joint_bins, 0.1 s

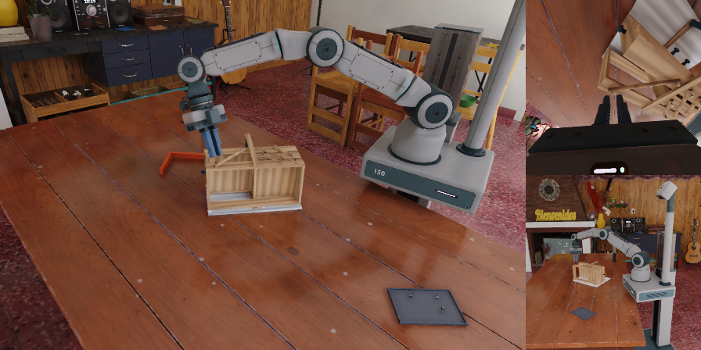R joints 52 59 6 48 15 88 -133, 532 -432 192, 10 42 -90, -99 15 -5, 11. Torso joints 505. Base. Camera 1234 162 679, -73 -45 -52, -55 83 4

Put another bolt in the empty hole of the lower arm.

126 121 130 142 124 125 118 26 128 128 128 128
